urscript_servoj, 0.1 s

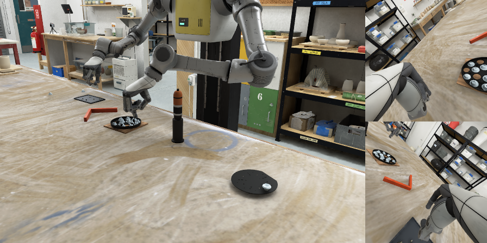R joints -20 58 -13 129 32 -41 15, 444 -392 94, 17 1 -99, 90 40 16, 17, tips 16 28 123, 17 74 123, 7 47 80, -11 43 71. L joints 29 42 -47 113 28 -67 37, 609 162 104, 0 0 -100, -91 42 0, 0, tips 22 -48 87, 19 -51 134, 7 -48 80, -11 -43 71. Torso joints 782. Base. Camera 1237 966 457, -69 -63 -35, -68 74 1
servoj([-0.3415, 1.0128, -0.2186, 2.2537, 0.5634, -0.7156, 0.2652]) # right
rq_move(214) # right
set_thumb([0.016, 0.028, 0.123]) # right
set_index([0.017, 0.074, 0.123]) # right
set_middle([0.007, 0.047, 0.080]) # right
set_ring([-0.011, 0.043, 0.071]) # right
servoj([0.5087, 0.7281, -0.8234, 1.9694, 0.4931, -1.1612, 0.6505]) # left
rq_move(255) # left
set_thumb([0.022, -0.048, 0.087]) # left
set_index([0.019, -0.051, 0.134]) # left
set_middle([0.007, -0.048, 0.080]) # left
set_ring([-0.011, -0.043, 0.071]) # left
set_torso([0.782])
set_base([0.000, 0.000, 0.0000])

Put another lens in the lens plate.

servoj([-0.4049, 0.9477, -0.1373, 2.2371, 0.4893, -0.7764, 0.3634]) # right
set_thumb([0.016, 0.027, 0.123]) # right
set_index([0.017, 0.073, 0.123]) # right
set_ring([-0.011, 0.044, 0.072]) # right
servoj([0.5091, 0.7277, -0.8239, 1.9691, 0.4922, -1.1618, 0.6507]) # left
set_index([0.018, -0.052, 0.135]) # left
set_middle([0.007, -0.047, 0.080]) # left
set_ring([-0.010, -0.043, 0.071]) # left
